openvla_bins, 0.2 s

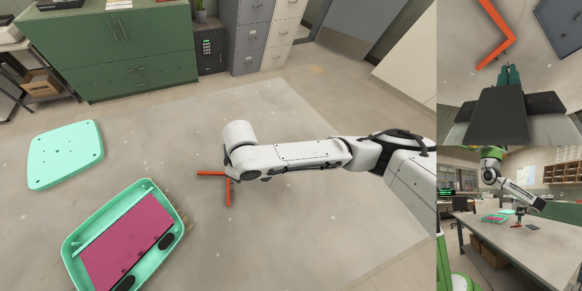R 73 118 543, 9 60 80, 51 -72 48, 6. Base. Head -20 56. Camera 1344, 0 -56 -83

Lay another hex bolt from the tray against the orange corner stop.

127 147 122 127 103 86 0 128 128 128 128 128
